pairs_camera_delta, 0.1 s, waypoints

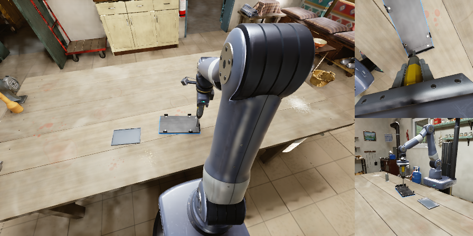R 106 -43 708, -2 62 78, 8 -78 62, 31. Base. Camera 689, 0 -62 -78

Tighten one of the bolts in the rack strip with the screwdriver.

position x=+1 y=+0 z=+0 rotation rx=+0.6 ry=+0.5 rz=+0.4 grip=-31 | base forward=+0 left=-1 turn_left=+0.0
